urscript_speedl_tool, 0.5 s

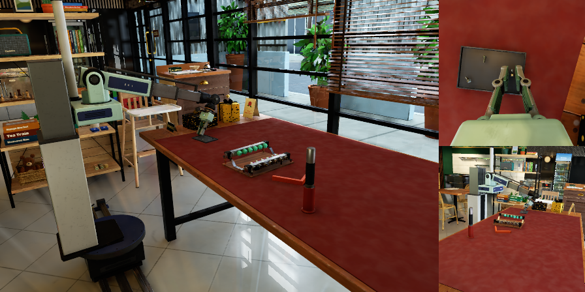R -142 561 2007, -39 82 -43, -74 0 67, 13. Base. Camera 593, -1 31 95, 100 4 0

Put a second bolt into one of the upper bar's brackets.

speedl(in_tool([-0.007, 0.000, 0.012, 0.00, 0.00, 0.00]), a=5)
rq_move(219)
set_base([0.000, 0.000, 0.000])
